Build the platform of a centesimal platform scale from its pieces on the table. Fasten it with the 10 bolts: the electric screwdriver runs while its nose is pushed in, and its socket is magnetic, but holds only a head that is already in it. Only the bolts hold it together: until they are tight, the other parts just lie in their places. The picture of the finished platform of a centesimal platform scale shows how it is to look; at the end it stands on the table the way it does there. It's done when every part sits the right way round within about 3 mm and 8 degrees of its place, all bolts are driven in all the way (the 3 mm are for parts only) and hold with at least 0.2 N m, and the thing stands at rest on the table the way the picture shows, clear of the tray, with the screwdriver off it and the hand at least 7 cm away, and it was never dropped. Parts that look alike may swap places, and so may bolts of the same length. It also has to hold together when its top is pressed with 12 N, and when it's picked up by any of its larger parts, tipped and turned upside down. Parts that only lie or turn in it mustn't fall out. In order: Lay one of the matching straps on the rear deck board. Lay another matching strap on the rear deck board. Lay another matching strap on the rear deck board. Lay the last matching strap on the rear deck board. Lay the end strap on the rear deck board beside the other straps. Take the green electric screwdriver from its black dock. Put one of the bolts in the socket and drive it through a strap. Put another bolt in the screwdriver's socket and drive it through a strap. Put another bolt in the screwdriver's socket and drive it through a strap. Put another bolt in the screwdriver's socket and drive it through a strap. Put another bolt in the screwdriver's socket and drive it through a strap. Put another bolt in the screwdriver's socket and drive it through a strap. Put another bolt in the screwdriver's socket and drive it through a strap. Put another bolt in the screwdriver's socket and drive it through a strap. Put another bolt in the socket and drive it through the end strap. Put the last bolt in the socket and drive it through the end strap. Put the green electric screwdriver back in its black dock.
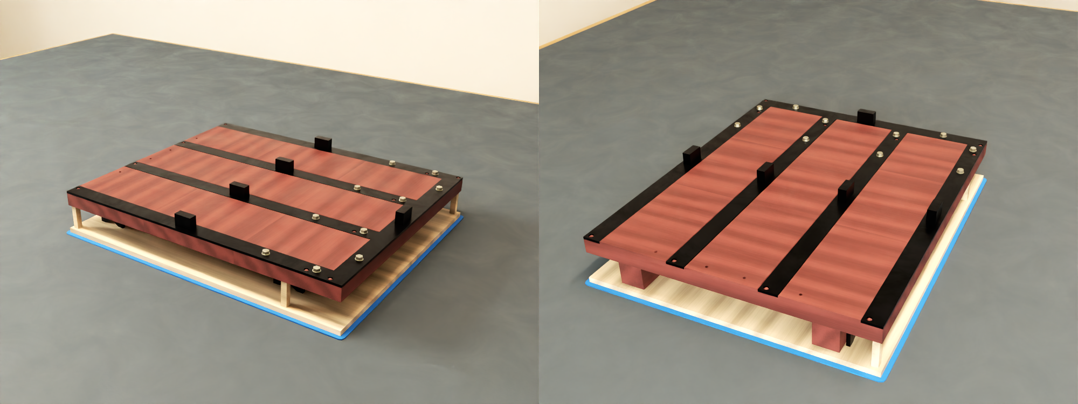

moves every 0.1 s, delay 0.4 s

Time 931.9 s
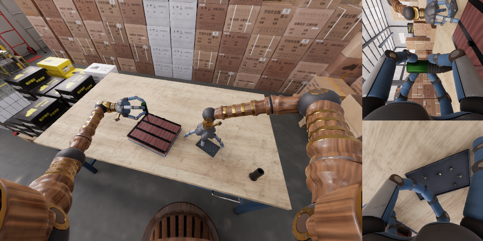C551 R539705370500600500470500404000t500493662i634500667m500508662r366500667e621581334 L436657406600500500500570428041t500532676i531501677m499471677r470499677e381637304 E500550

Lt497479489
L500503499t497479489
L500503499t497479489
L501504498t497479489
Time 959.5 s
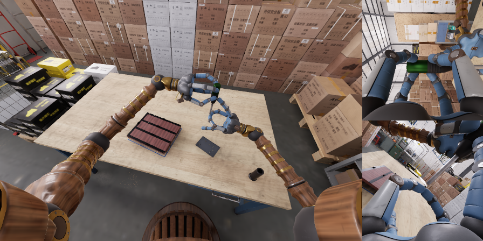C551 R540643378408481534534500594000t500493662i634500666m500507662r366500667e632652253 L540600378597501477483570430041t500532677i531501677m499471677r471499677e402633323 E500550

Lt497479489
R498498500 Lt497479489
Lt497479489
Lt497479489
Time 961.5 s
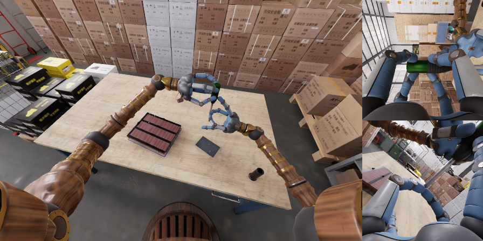C551 R540642377408481534534500594000t500493662i634500666m500508662r366500667e633652253 L540600378597501476482570431041t500532677i531501677m499471677r471499677e402632323 E500550

R498506499 Lt497479489
Lt497479489
R499501499 Lt497479489
Lt497479489
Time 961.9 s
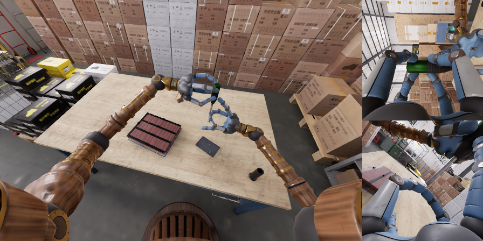C551 R540644377408481534534500594000t500493662i634500666m500508662r366500667e632652253 L540600378597501476482570431041t500532677i531501677m499471677r471499677e402632323 E500550

Lt497479489
Lt497479489
Lt497479489
Lt497479489
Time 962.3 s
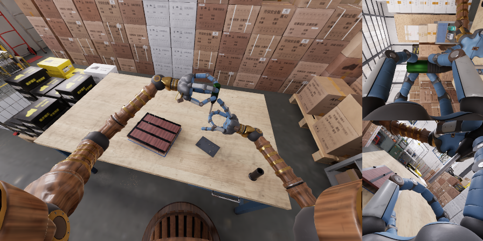C551 R540645377408481534534500594000t500493662i634500666m500508662r366500667e631653253 L540600378597501476482570431041t500532677i531501677m499471677r471499677e402632323 E500550

Lt497479489
Lt497479489
Lt497479489
Lt497479489
Lt497479489
Lt497479489
Lt497479489
Lt497479489
Rm501498499 Lt497479489
Lt497479489
Lt497479489
Lt497479489
Rm500498499 Lt497479489
Lt497479489
Lt497479489
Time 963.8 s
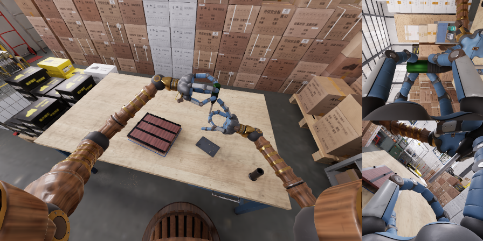C551 R540645377408481534534500594000t500493662i634500666m501508662r366500667e631653253 L540600378597501476482570431041t500532677i531501677m499471677r471499677e402632323 E500550

Lt497479489
Lt497479489
Lt497479489
Lt497479489
Lt497479489
Lt497479489
Lt497479489
Lt497479489
Lt497479489
Lt497479489
Lt497479489
Lt497479489
Lt497479489
Rm499498498 Lt497479489
Lt497479489
Lt497479489
Lt497479489
Lt497479489
Lt497479489
Lt497479489
Lt497479489
Lt497479489
Lt497479489
Lt497479489
Lt497479489
Lt497479489
Lt497479489
Lt497479489
Lt497479489
Lt497479489
Lt497479489
Lt497479489
Lt497479489
Lt497479489
Lt497479489
Lt497479489
Lt497479489
Lt497479489
Rm500498499 Lt497479489
Lt497479489
Lt497479489
Lt497479489
Lt497479489
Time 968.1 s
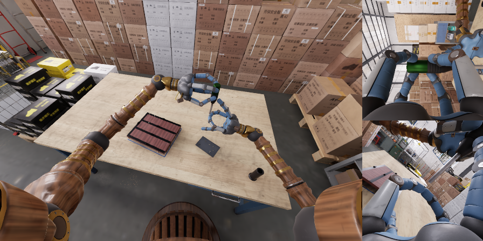C551 R540645377408481534534500594000t500493662i634500666m500507662r366500667e631653253 L540600378597501476482570431041t500532677i531501677m499471677r471499677e402632323 E500550

Lt497479489
Lt497479489
Lt497479489
Lt497479489
Lt497479489
Lt497479489
Lt497479489
Lt497479489
Lt497479489
Rm501498498 Lt497479489
Lt497479489
Lt497479489
Rm500498498 Lt497479489
Lt497479489
Lt497479489
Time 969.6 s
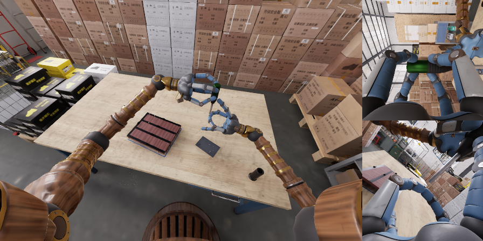C551 R540645377408481534534500594000t500493662i634500666m500507662r366500667e631653253 L540600378597501476482570431041t500532677i531501677m499471677r471499677e402632323 E500550

Lt497479489
Lt497479489
Lt497479489
Lt497479489
Lt497479489
Lt497479489
Lt497479489
Lt497479489
Lt497479489
Lt497479489
Lt497479489
Lt497479489
Lt497479489
Lt497479489
R499498499 Lt497479489
R499494499 Lt497479489
R499491499 Lt497479489
R499492499 Lt497479489
R499494499 Lt497479489
Lt497479489
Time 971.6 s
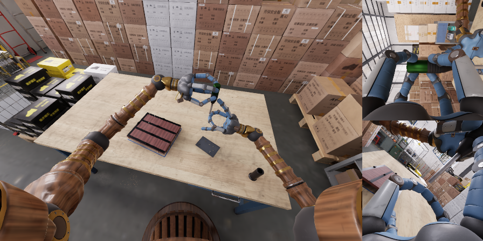C551 R540645377408481534534500594000t500493662i634500666m500507662r366500667e631653253 L540600378597501476482570431041t500532677i531501677m499471677r471499677e402632323 E500550

R498497498 Lt497479489
Lt497479489
R499498499 Lt497479489
Lt497479489
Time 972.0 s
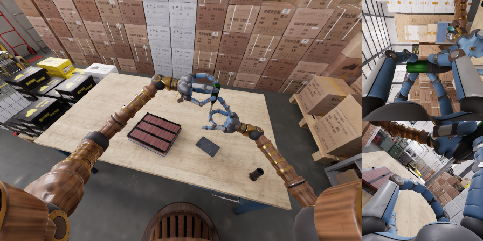C551 R540642378408481534534500594000t500493662i634500666m500507662r366500667e632652253 L540600378597501476482570431041t500532677i531501677m499471677r471499677e402632323 E500550

Lt497479489
R499498498 Lt497479489
Lt497479489
Lt497479489
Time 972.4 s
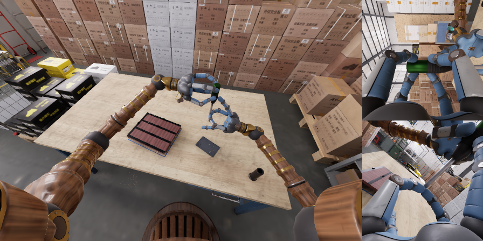C551 R540642378408481534534500594000t500493662i634500666m500507662r366500667e632652253 L540600378597501476482570431041t500532677i531501677m499471677r471499677e402632323 E500550

R500498499 Lt497479489
R498498500 Lt497479489
Re502498505 Lt497479489
R498498498 Lt497479489
R500498496 Lt497479489
R500498498 Lt497479489
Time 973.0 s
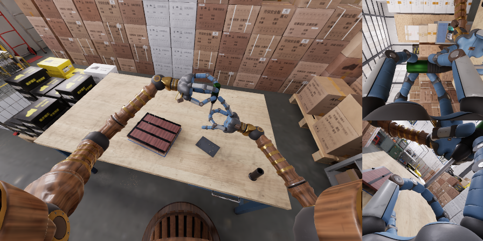C551 R540641378408481534534500594000t500493662i634500666m500508662r366500667e632652253 L540600378597501476482570431041t500532677i531501677m499471677r471499677e402632323 E500550

Lt497479489
R499497500 Lt497479489
R499498499 Lt497479489
R500499499 Lt497479489
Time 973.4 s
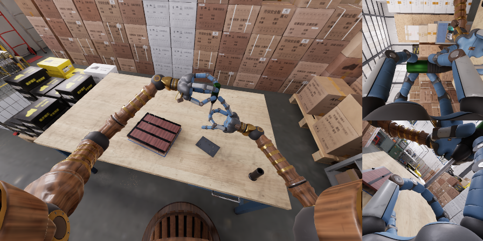C551 R540641377408481534534500594000t500493662i634500666m500508662r366500667e633651253 L540599378597501476482570431041t500532677i531501677m499471677r471499677e402632323 E500550

R500501499 Lt497479489
R499503499 Lt497479489
R499505499 Lt497479489
R499506498 Lt497479489
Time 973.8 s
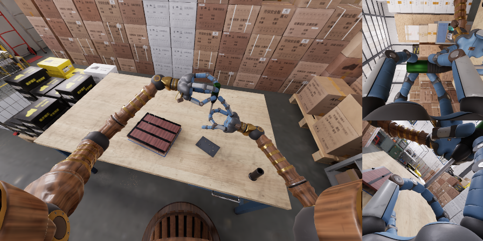C551 R540641377408481534534500594000t500493662i634500666m500508662r366500667e633651253 L540599378597501476482570431041t500532677i531501677m499471677r471499677e402632323 E500550

R499506498 Lt497479489
Lt497479489
R499501499 Lt497479489
Lt497479489
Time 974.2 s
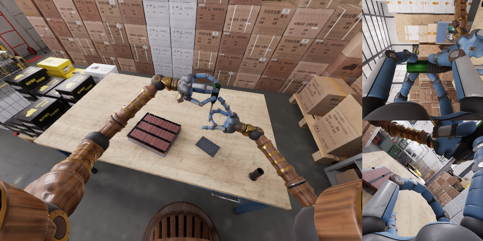C551 R540643378408481534534500594000t500493662i634500666m500508662r366500667e632652253 L540600378597501476482570431041t500532677i531501677m499471677r471499677e402632323 E500550

R499499499 Lt497479489
Lt497479489
Lt497479489
Lt497479489
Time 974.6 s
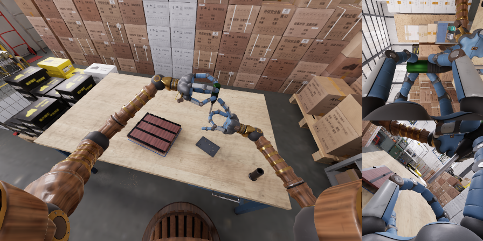C551 R540645377408481534534500594000t500493662i634500666m500508662r366500667e631653253 L540600378597501476482570431041t500532677i531501677m499471677r471499677e402632323 E500550

Lt497479489
Lt497479489
Lt497479489
Lt497479489
Lt497479489
Lt497479489
Lt497479489
Lt497479489
Lt497479489
Lt497479489
Lt497479489
Lt497479489
Lt497479489
Lt497479489
Lt497479489
Lt497479489
Lt497479489
Lt497479489
Lt497479489
Lt497479489
Lt497479489
Lt497479489
Lt497479489
Lt497479489
Lt497479489
Lt497479489
Lt497479489
Lt497479489
Lt497479489
Lt497479489
Lt497479489
Lt497479489
Lt497479489
Lt497479489
Lt497479489
Lt497479489
Lt497479489
Lt497479489
Lt497479489
Lt497479489
Lt497479489
Lt497479489
Lt497479489
Lt497479489
Lt497479489
Lt497479489
Lt497479489
Lt497479489
Lt497479489
Lt497479489
Lt497479489
Lt497479489
Lt497479489
Lt497479489
Lt497479489
Lt497479489
Lt497479489
Lt497479489
Lt497479489
Lt497479489
Lt497479489
Lt497479489
Lt497479489
Lt497479489i468481480
Lt497479489
Lt497479489
Lt497479489
Lt497479489
Lt497479489
Lt497479489
Lt497479489
Lt497479489
Lt497479489
Lt497479489
Lt497479489
Lt497479489
Lt497479489
Lt497479489
Lt497479489
Rm501498498 Lt497479489
Lt497479489
Lt497479489
Lt497479489
Lt497479489
Lt497479489
Lt497479489
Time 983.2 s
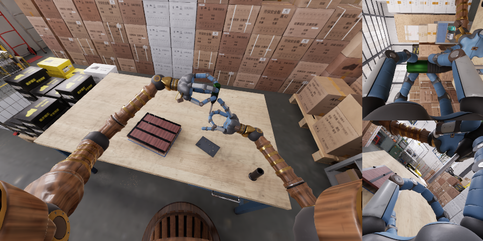C551 R540645377408481534534500594000t500493662i634500666m501508662r366500667e631653253 L540600378597501476482570431041t500532677i531501677m499471677r471499677e402632323 E500550

R499497499 Lt497479489
R498494499 Lt497479489
R498493499 Lt497479489
R498493499 Lt497479489
R498495499 Lt497479489
R499497498m500498499 Lt497479489
R499497498 Lt497479489
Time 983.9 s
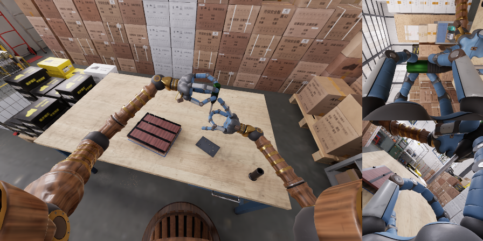C551 R540644378408481534534500594000t500493662i634500666m501508662r366500667e631653253 L540600378597501476482570431041t500532677i531501677m499471677r471499677e402632323 E500550

Lt497479489
R499498499 Lt497479489
Re502497505 Lt497479489
Lt497479489
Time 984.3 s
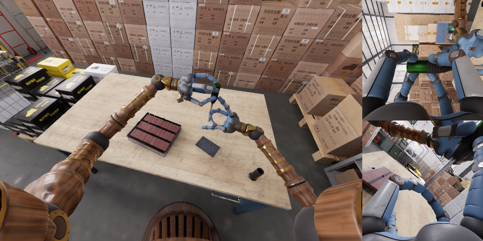C551 R540642378408481534534500594000t500493662i634500666m501508662r366500667e632652253 L540600378597501476482570431041t500532677i531501677m499471677r471499677e402632323 E500550

R498499498 Lt497479489
Lt497479489
R500498499 Lt497479489
Lt497479489
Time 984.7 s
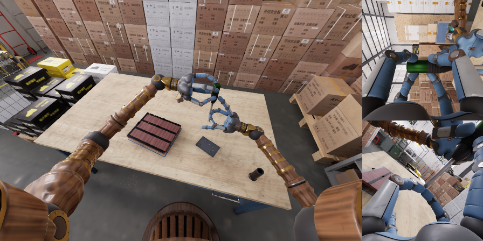C551 R540642377408481533534500594000t500493662i634500666m500508662r366500667e633651253 L540600378597501476482570431041t500532677i531501677m499471677r471499677e402632323 E500550

R498498499 Lt497479489
Lt497479489
R499497497 Lt497479489
R500497497 Lt497479489
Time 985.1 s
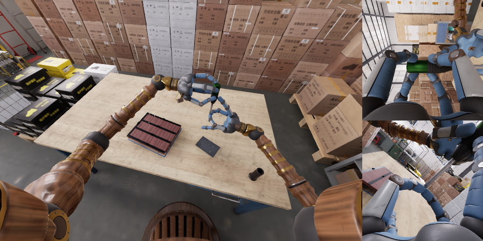C551 R540642377408481534534500594000t500493662i634500666m500508662r366500667e633651253 L540600378597501476482570431041t500532677i531501677m499471677r471499677e402632323 E500550

R500497499 Lt497479489
Lt497479489
R499497500 Lt497479489
R499498500 Lt497479489
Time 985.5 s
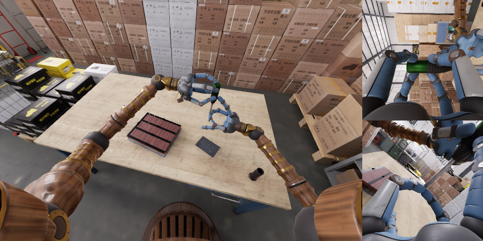C551 R540641377408481534534500594000t500493662i634500666m500508662r366500667e633651253 L540600378597501476482570430041t500532677i531501677m499471677r471499677e402632323 E500550

R499500499 Lt497479489
R499502498 Lt497479489
R499503499 Lt497479489
R499505499 Lt497479489
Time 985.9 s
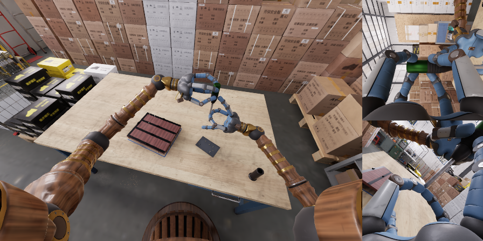C551 R540641377408481534534500594000t500493662i634500666m500508662r366500667e633651253 L540599378597501476482570430041t500532677i531501677m499471677r471498677e402632323 E500550

R499506499 Lt497479489r532519480
R499505498 Lt497479489
Lt497479489
R499500499 Lt497479489
